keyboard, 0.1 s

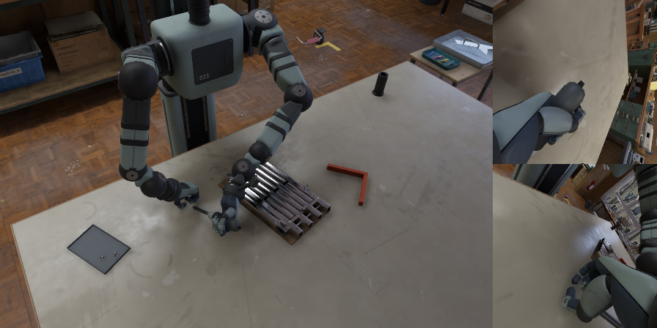R -172 941 750, 5 100 -4, 67 0 74, 1, tips 14 29 90, 15 50 92, 5 36 62, -8 34 55. L -82 865 602, -63 -20 -75, -21 -89 41, 0, tips 31 -55 86, 16 -28 62, 4 -27 61, -7 -24 56. Base. Camera 939, 1 71 70, 100 -1 0

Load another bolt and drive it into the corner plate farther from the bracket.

R> a3 r10 s2 q1 x1 L> d8 r10 s5 k1
